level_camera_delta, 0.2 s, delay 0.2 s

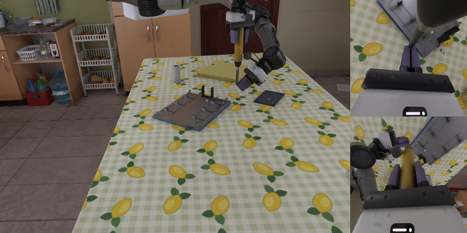R 233 260 1106, 0 100 2, -97 0 -26, 31. L 252 459 1110, -77 63 -11, -14 0 99, 2. Base. Camera 571, -3 47 88, 100 6 0

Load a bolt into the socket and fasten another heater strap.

R500499502499506500469 L500499500500500500499
